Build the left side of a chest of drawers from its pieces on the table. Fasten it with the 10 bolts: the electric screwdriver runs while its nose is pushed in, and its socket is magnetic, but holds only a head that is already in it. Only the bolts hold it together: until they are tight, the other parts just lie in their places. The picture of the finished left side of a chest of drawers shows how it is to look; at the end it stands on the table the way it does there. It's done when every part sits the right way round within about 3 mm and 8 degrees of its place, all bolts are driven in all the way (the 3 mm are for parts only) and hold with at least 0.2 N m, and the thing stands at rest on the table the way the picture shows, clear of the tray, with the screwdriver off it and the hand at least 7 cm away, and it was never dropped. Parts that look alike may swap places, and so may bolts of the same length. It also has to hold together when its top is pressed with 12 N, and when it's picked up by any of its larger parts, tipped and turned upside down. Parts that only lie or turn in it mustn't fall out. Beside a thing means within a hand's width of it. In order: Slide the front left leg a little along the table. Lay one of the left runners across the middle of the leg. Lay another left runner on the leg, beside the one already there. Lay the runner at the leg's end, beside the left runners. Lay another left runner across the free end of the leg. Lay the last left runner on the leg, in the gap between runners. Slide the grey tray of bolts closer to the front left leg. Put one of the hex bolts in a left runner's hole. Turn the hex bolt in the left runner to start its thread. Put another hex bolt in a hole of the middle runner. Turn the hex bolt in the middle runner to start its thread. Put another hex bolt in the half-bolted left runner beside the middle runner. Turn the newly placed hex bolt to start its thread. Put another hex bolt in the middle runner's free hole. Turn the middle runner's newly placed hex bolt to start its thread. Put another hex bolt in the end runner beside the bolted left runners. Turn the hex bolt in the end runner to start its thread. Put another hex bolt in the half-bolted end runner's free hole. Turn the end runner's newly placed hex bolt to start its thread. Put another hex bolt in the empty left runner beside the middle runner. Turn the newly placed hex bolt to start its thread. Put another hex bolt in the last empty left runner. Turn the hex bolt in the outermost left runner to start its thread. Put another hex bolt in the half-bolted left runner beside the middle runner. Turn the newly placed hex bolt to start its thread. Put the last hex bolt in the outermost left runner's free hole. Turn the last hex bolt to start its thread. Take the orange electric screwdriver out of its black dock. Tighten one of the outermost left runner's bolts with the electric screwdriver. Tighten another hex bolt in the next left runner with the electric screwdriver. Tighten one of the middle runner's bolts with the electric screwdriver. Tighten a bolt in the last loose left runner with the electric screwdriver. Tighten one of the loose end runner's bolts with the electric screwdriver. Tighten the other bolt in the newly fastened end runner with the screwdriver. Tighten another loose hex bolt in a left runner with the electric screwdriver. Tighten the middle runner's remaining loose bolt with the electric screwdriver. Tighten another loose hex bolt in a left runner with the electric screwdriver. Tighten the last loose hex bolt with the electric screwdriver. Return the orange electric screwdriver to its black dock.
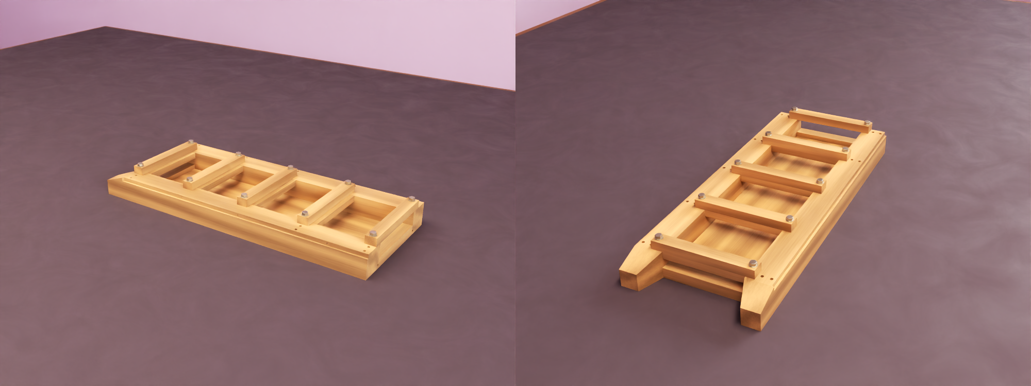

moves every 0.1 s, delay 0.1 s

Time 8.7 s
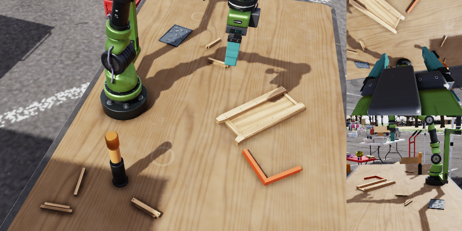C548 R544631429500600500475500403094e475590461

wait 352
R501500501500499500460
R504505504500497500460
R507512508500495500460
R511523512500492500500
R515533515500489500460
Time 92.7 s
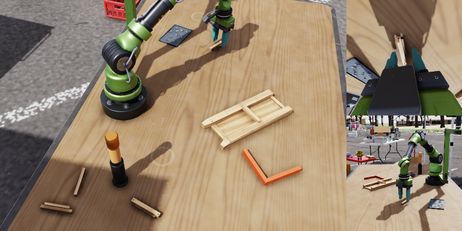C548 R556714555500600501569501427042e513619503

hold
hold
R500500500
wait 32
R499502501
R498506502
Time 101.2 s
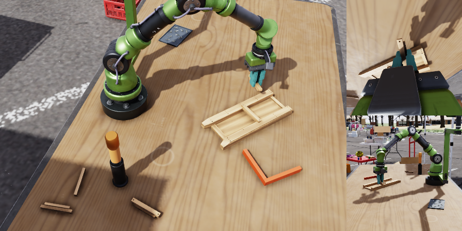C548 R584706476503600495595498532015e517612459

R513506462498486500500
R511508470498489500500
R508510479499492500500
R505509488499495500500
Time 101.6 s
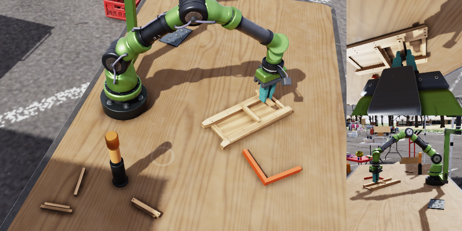C548 R589709460504600493587500550015e519616453

R502506495
R500504500
hold
R500501500
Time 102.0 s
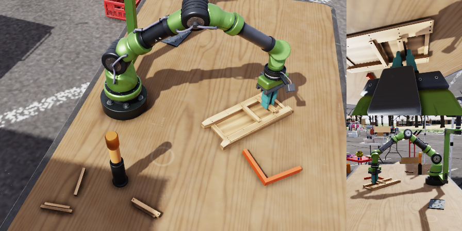C548 R590712458504600493585500552015e520617452

hold
hold
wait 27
R500501500501499500500
R500502501
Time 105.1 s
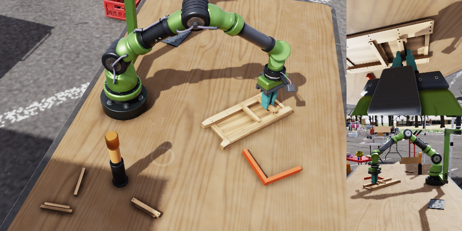C548 R590712458504600493585500552015e520617452

R499503502
R499503503
R499503502502500501500
R499503502504500503500
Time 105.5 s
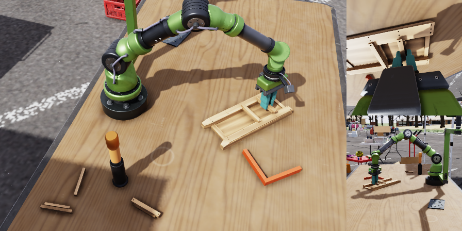C548 R590713459504600494585500553015e520618452

R499503501505500503500
R499504500504500503500
R500503500
R501502500501500501500
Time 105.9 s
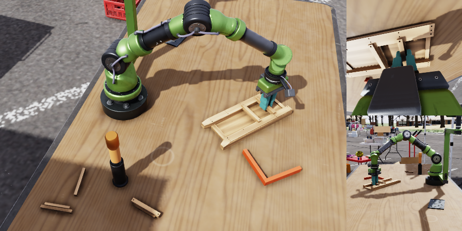C548 R589715459500600500585500553015e522620449

hold
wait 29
R500500500500500500514
R500500500500500500511
hold
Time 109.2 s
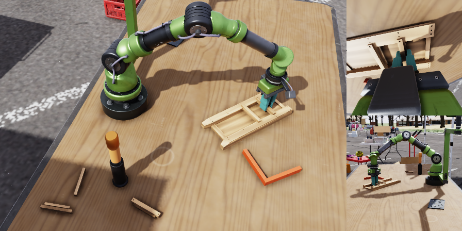C548 R590715459499600501585500553015e522621449

hold
hold
hold
hold
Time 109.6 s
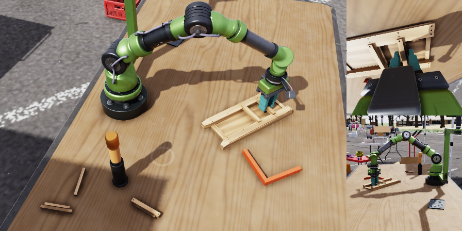C548 R590715459499600501585500553026e522620449

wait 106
R500498500
R500495500
R500489500500501500500
R500482499500502500500
R500473499500506500500
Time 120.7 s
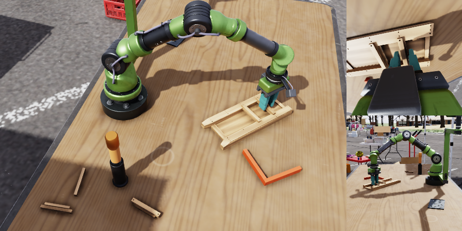C548 R589712459499600501585500552026e520618450

R500465498500511500500
R499458496500516500500
R497453495500519500516
R495451494500521500500
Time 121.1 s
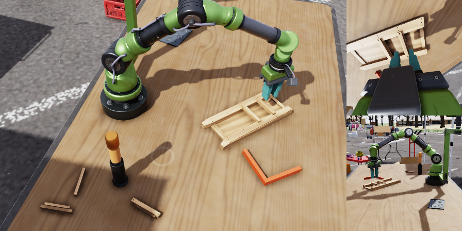C548 R589695458500600501594500535026e515611452

R492451494500522500500
R488452492500523501500
R485453491500523501500
R480458488500522500500
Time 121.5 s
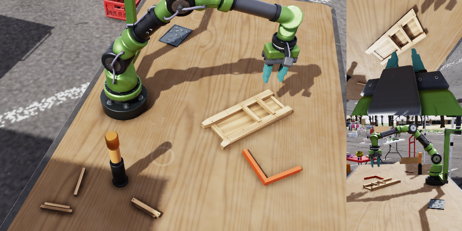C548 R585674455500600501600500501042e506604455

R474464485500522500500
R467472482500523501500
R461479480500523501500
R456485478500522501500
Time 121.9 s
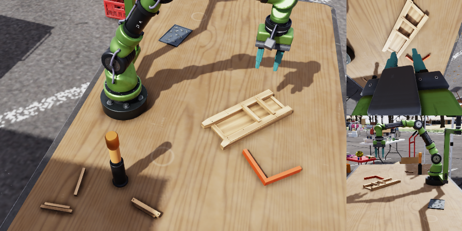C548 R572659448500600501595500467042e492595457

R454489477500522501500
R453492476500523501500
R452494476500523501500
R450497475500522501500
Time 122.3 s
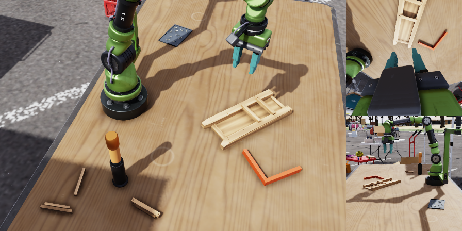C548 R552654438500600501578500437042e475590461

R449500475500522501500
R449502474500523501500
R450502474499523501500
R449500474499522501500
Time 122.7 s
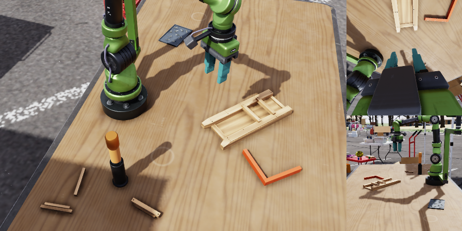C548 R530654428500600501552500414042e462588468

R449499474500522501500
R449499474500522501500
R450499474500522501500
R451499475500523501500
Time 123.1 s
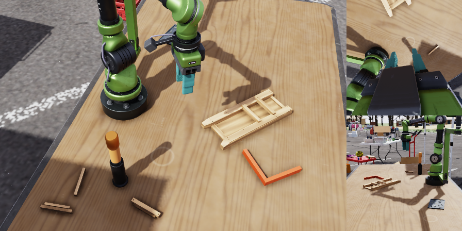C548 R507654417500600500520500402042e454589474

R451500475499523501500
R451501476499522501500
R450502476500522500500
R450502476500523500500
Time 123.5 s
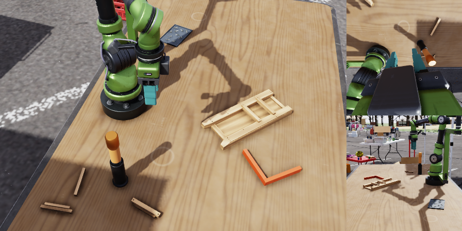C548 R486654407500600500486500401042e452589477

R451503475500523501500
R452504475500522501500
R452506475500522501500
R454509475499523501500
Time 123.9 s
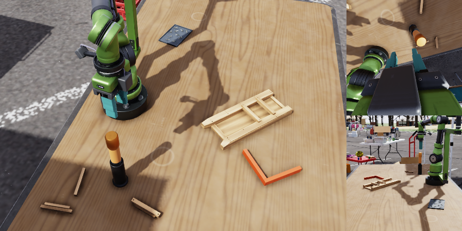C548 R464655397500600500453501412042e456589472

R456513475499523501500
R460520478500522500500
R465527483500522500500
R472534488499523501500
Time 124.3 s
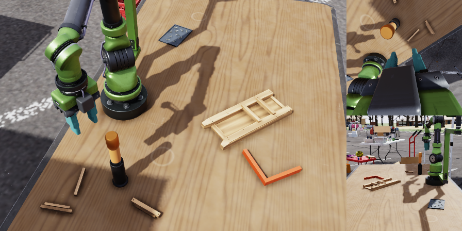C548 R445662387500600501426501433042e460589460

R478540491499523501500
R484545495499522500500e513506471
R487548498499522500500
R491550499500522500500
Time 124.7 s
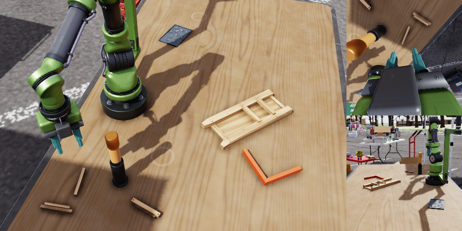C548 R436680384500600500407500462042e465591447

R493551501500523500500e514513465
R496549501499521500500
R498545501499520501500e513517467
R498538502500516500500e514518470
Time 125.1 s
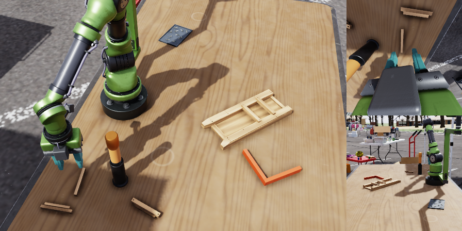C548 R433702384500600500400500495042e471598431

R499530502500511500500
R499520500499506500500
R500511500
R500504500500500500500
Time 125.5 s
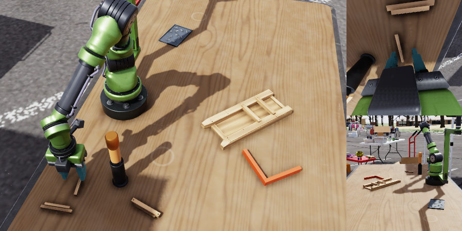C548 R433714385500600500400500509042e473602424

hold
hold
hold
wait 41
R500502499
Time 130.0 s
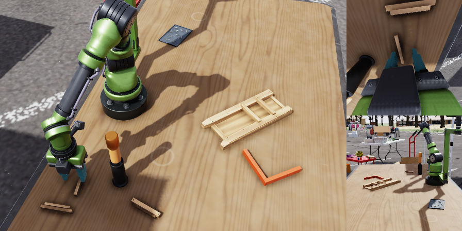C548 R433714385500600500400500509042e473603424

R500505498
R500508497500501500500
R499510498
R498508500
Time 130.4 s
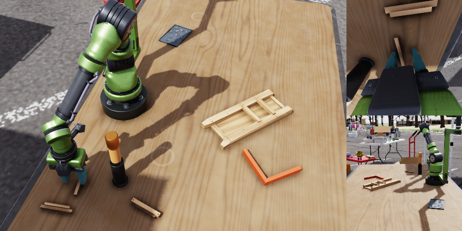C548 R432718384500600500400500510042e472605421

R497503500
R496499500
R495498500
R495497501
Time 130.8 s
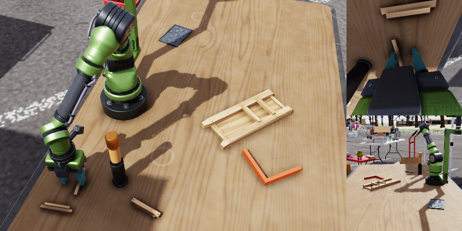C548 R431718384500600500401500510042e471605421

R494497501
R494498500
R494498500
R494497501
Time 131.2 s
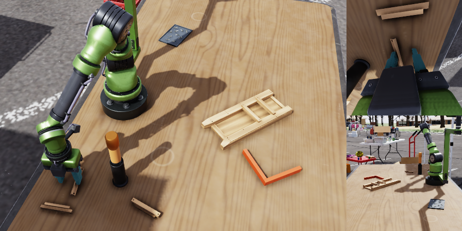C548 R428717384500600500401500510042e470605421

R495495501
R500495500
R507494499
R510495499
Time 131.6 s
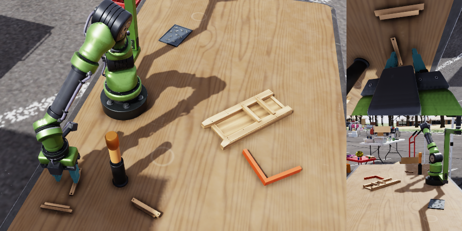C548 R428715384500600500401500510042e470604422

R510497499
R507499499
hold
hold
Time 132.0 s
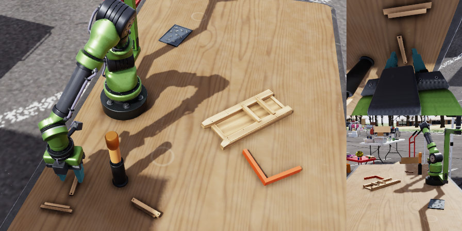C548 R431714384500600500401500510042e472603423

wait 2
Re486494506
hold
R500499500
hold
